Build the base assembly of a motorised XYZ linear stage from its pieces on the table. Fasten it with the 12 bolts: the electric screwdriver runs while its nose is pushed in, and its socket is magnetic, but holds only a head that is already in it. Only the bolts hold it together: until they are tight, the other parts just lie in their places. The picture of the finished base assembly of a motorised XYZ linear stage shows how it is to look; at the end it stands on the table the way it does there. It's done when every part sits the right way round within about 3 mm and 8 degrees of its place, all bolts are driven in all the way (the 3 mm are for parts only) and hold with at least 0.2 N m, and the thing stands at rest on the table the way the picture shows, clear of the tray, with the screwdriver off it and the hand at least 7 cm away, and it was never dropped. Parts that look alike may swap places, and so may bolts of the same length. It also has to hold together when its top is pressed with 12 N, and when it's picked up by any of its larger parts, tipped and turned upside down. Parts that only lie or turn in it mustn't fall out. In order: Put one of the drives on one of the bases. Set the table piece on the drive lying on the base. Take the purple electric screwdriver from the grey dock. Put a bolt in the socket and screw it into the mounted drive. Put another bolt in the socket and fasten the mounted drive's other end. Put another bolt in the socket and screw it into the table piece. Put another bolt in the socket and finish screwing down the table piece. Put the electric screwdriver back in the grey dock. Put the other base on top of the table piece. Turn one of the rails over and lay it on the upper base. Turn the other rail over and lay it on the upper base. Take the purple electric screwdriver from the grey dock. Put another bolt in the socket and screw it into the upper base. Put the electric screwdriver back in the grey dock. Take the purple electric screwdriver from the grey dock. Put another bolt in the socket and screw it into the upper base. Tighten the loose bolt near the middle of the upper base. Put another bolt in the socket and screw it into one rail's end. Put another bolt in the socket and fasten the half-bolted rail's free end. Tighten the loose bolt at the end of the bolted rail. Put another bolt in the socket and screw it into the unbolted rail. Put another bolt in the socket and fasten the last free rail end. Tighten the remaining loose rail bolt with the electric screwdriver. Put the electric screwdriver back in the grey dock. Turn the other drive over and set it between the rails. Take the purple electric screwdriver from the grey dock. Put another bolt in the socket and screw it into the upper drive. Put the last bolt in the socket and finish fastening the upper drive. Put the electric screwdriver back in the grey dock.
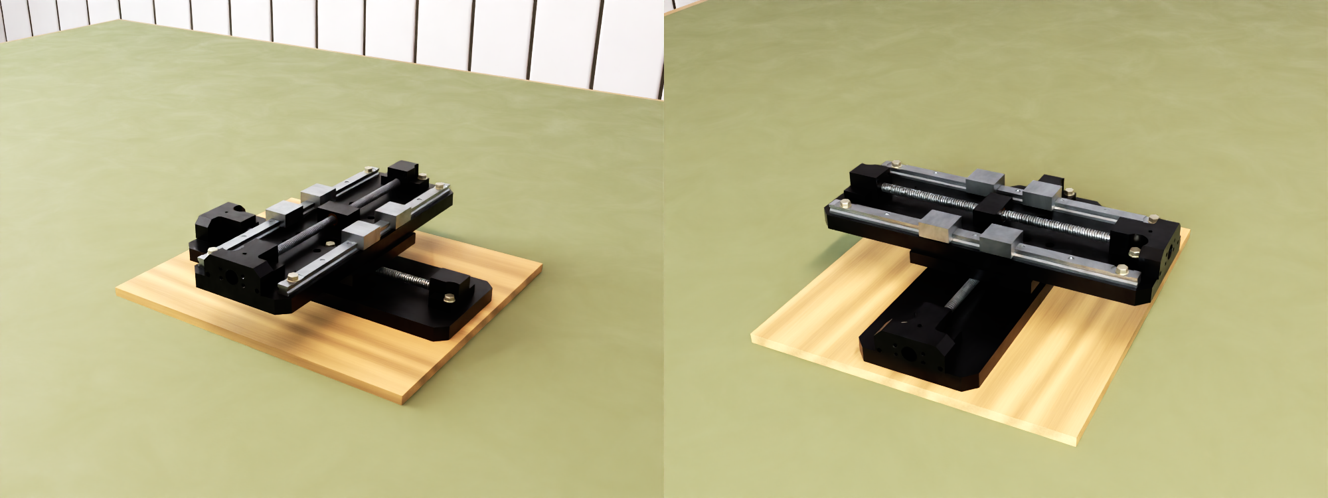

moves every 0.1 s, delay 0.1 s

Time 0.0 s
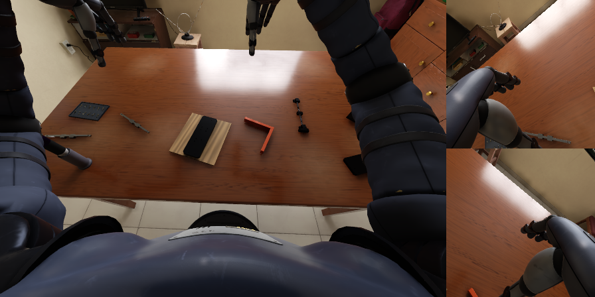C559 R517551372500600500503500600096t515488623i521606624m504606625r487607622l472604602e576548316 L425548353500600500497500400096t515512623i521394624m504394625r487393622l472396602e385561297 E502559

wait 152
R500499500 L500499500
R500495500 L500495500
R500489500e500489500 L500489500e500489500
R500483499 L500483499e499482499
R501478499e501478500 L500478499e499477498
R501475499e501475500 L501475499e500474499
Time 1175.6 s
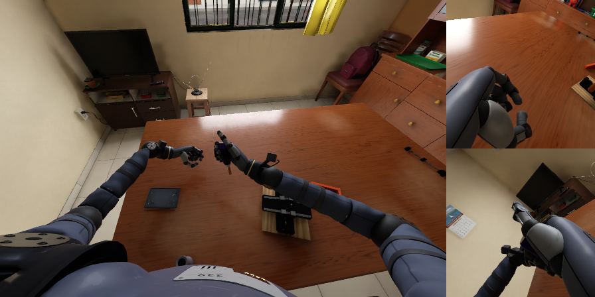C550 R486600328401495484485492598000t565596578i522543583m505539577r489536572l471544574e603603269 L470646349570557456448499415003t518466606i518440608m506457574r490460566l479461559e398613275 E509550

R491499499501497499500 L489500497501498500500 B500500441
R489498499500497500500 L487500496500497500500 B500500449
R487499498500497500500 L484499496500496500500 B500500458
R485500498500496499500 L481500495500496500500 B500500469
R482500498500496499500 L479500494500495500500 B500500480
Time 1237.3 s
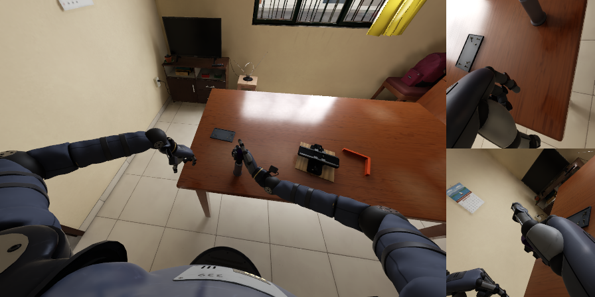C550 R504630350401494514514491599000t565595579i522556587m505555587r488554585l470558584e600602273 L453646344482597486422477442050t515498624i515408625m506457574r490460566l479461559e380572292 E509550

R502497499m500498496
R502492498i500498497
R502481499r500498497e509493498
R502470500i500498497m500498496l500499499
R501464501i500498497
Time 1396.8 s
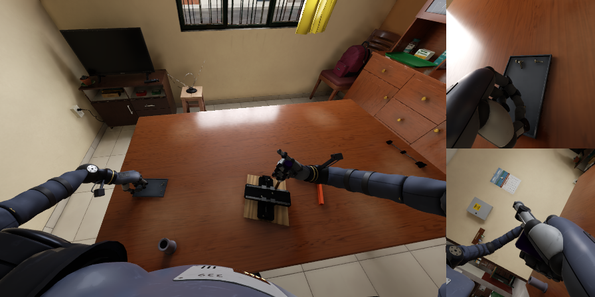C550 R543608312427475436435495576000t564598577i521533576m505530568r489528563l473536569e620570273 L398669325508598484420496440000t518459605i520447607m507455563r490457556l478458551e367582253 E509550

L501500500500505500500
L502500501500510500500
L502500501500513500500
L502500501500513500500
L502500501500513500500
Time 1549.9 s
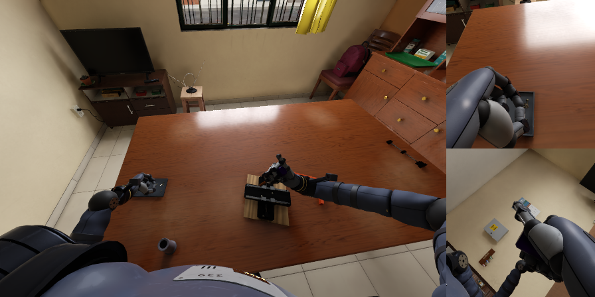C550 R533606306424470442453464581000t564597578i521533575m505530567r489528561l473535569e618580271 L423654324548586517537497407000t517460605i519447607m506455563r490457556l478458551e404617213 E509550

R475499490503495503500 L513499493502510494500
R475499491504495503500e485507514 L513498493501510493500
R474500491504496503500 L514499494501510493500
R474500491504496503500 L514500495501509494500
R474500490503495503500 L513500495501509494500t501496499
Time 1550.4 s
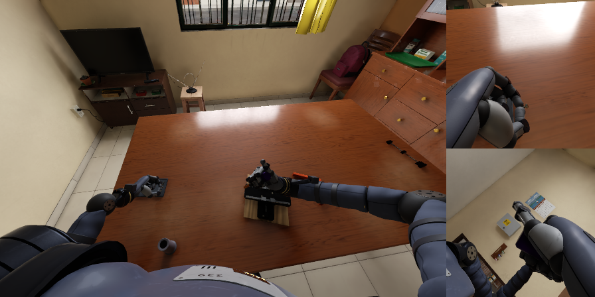C550 R520606300431469434449456574000t564597578i521533575m505530567r489528561l473535569e611585277 L431654320560580509519497402000t517460605i519447607m506455563r490457556l478458551e397611212 E509550

R475500490503495503500 L514500494501510494500
R474501490504496503500 L513500494500510493500
R473501489504496503500 L513501494500510493500t501496498
R474499489503496503500 L514501495500510494500
R475499490503496503500 L514501495500509494500i501506497
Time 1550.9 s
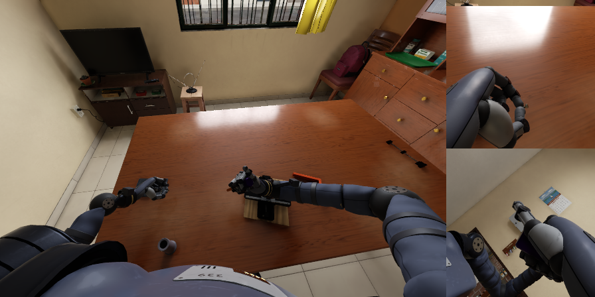C550 R506606294439469427446449567000t564597578i521533575m505530567r489528561l473535569e602591282 L439654317569572498501497400000t518460605i519447607m506455563r490457556l478458551e391608215 E509550

R474500490503495503500 L514501495499509494500
R474500489503495503500e476508511 L514501495499510494500
R474499489503496503500r500502495 L514501495499510494500
R474499490503496504500 L514501495499510494500
R473500490503496504500 L514501495498510494500
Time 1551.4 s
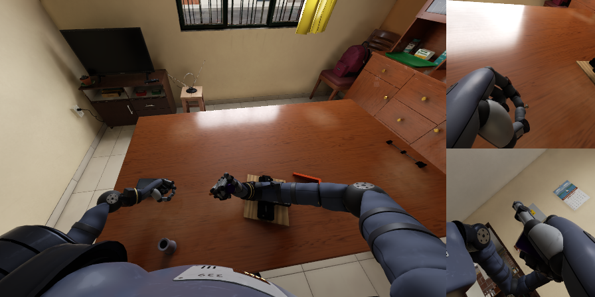C550 R493606289448469421444443560000t564597578i521533575m505529567r489528561l473535569e590596287 L447654314575564485483496402000t518460606i519448607m506455563r490457556l478458551e391610220 E509550

R475502490503496503500 L514501496498509494500
R478503491503496503500 L514501495498509494500
R485505493 L514500495498510494500
R492508496501499501500 L514499495498510494500
R498509498 L514499495497510494500
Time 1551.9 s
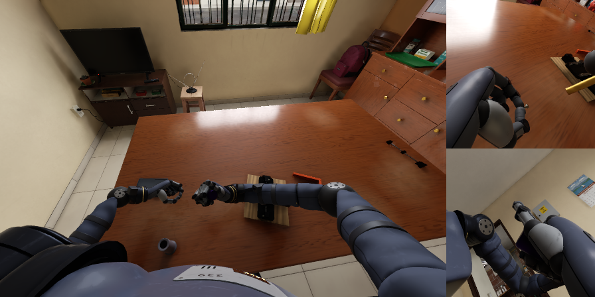C550 R481607284455469416444437553000t564597578i521533575m505529567r489528561l473535569e577601289 L454654311578554469465496406000t518460606i519448607m506455563r490457556l478458551e392613227 E509550

R500507500 L514499495497509495500
R501505500 L514500496497509495500
R500504500 L513500496498509495500
R500502500501500500500 L511499496498508496500
L510499497498506497500
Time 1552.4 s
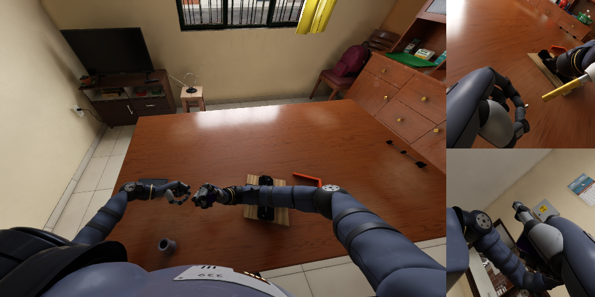C550 R480611283456469416444437553000t564597578i521533575m505529567r489528561l473535569e575603288 L462654308576545453449496414000t518460606i519448607m506455563r490457556l478458551e394617235 E509550

L507500498499504498500
L505500499499502498500
L503500499499501499500i501505496
R500500499
hold
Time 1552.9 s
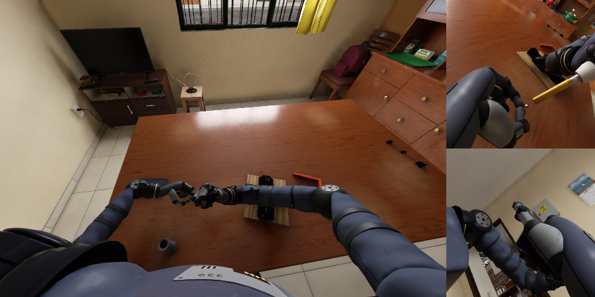C550 R480611284456469416444436553000t564597578i521533575m505529567r489528561l473535569e574603288 L465653307574540447443496418000t518460606i519448607m506455563r490457556l478458551e396618238 E509550

hold
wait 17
L500500500501499499500
L500500500502497499500
L500500499503495498500
L500499499504494498500
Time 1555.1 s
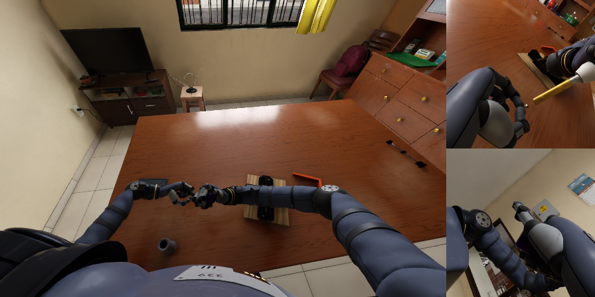C550 R480612283456469416444436553000t564597578i521533575m505529567r489528561l473535569e574603288 L465653307576540449445498417000t518460605i519447607m506455563r490457556l478458551e396618237 E509550

L500499499505492498500
L500500499506491497500
L500500498506490496500
L500500498506490496500
L500500499506489496500
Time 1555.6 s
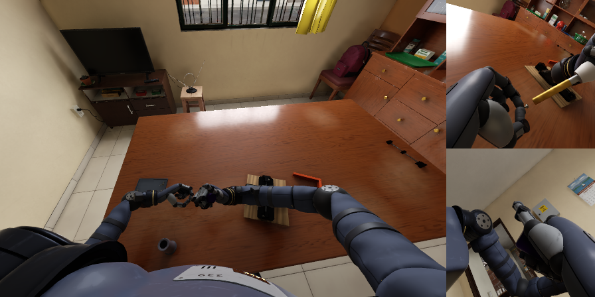C550 R480612283456469416444436553000t564597578i521533575m505529567r489528561l473535569e574603288 L465653307585540466460510409000t518460605i519447607m506455563r490457556l478458551e401619227 E509550

L500500499507489497500
L500500499507489497500
L500500499506490496500
L500499499506490496500
L500500499506490496500
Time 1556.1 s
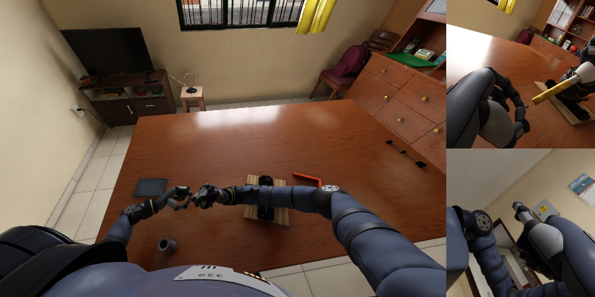C550 R480612283456469416444436553000t564597578i521533575m505529567r489528561l473535569e574603288 L465653307592537489479523405000t518460605i519448607m506455563r490457556l478458551e410621216 E509550

L500499499506491497500
L500500499505491497500e515500487
L501500499505491497500e509498489
L501500499505492497500e506497491
L500500499505493497500e506498492
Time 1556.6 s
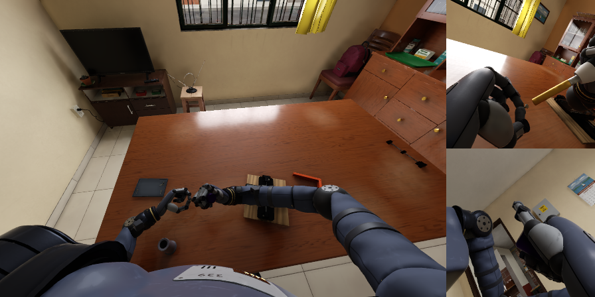C550 R480611283456469416444436553000t564597578i521533575m505529567r489528561l473535569e574603288 L465653308594532508497533406000t518460605i519448607m506455563r490457556l478458551e419621208 E509550

L500500499504494498500
L500500499503495498500e507499494
L501500499502496498500
L500501500501498499500e501499498
L500500500
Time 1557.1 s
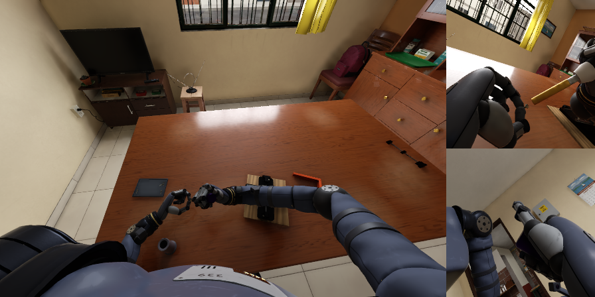C550 R480612283456469416444436553000t564597578i521533575m505529567r489528561l473535569e574603288 L465653308594528519507539408000t518460605i519448607m506455563r490457556l478458551e423621205 E509550

hold
Lt500496498
hold
hold
hold
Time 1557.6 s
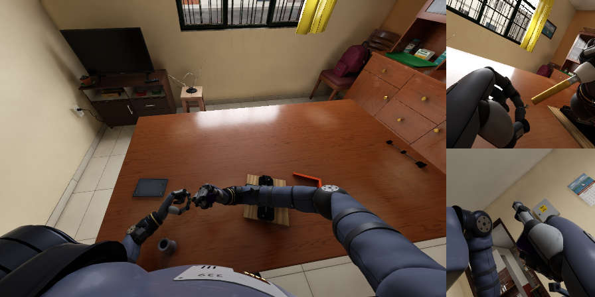C550 R480612283456469416444436553000t564597578i521533575m505529567r489528561l473535569e574603288 L466653308594528519507539408000t518460605i519448607m506455563r490457556l478458551e422621205 E509550

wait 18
L500499500501501499500
L500499500502502497500e495502505
L500498500503503495500e493502508
L501498499504504495500e493502509
L502498499504504495500
L501498500503503495500
